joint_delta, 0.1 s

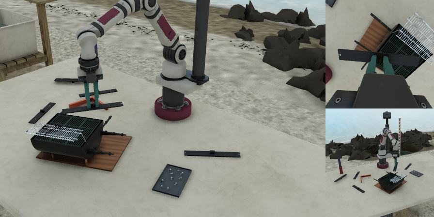R joints 3 30 82 -22 80 -82, 447 -17 216, 1 1 -100, 84 -55 0, 17. Camera 1178 902 839, -68 -55 -49, -64 77 1

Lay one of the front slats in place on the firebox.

R567477523494503549484
